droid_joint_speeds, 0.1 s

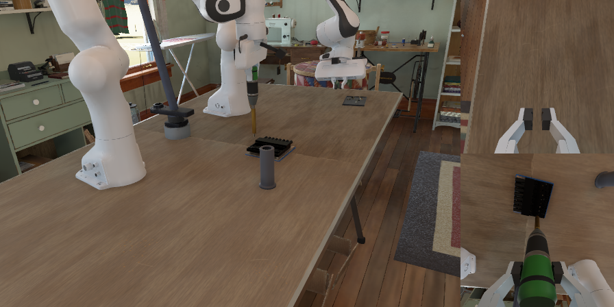R joints 29 -14 19 145 6 48 35, 355 -38 1022, 0 1 -100, 14 -99 -1, 35. L joints -21 12 -1 138 50 52 -151, 503 446 887, 9 -61 -79, -99 -2 -10, 11. Camera 875 -1063 1251, -47 79 -39, 87 49 -6

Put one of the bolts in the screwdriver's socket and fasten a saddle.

[-0.02, 0.12, 0.02, 0.12, -0.03, -0.24, 0.00, 0.69, 0.03, 0.13, -0.20, -0.20, -0.70, -0.38, 0.17, 0.87]
